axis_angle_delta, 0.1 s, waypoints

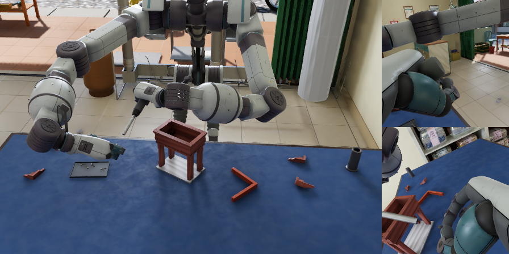R 802 -234 995, -72 32 -62, 46 89 -8, 0, tips 26 50 133, 29 66 135, 9 56 79. L 563 -165 1043, -56 -20 -80, 21 91 -37, 0, tips 47 -80 126, 30 -52 80, 8 -50 80. Base. Camera 1868 103 1803, -83 -6 -55, -7 100 0

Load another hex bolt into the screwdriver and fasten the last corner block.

right position: 0.0 0.0 0.0; thumb: 0.2 0.8 -0.4; index: 0.0 -0.7 -0.4; middle: 0.0 0.0 0.0
left position: 0.0 0.0 0.1; rotation: 0.05 -0.19 0.98 0.6; thumb: -0.4 -1.1 -0.8; index: 0.2 -0.4 -1.1; middle: 0.0 -0.2 -0.3
base: 0.0 0.0 0.0
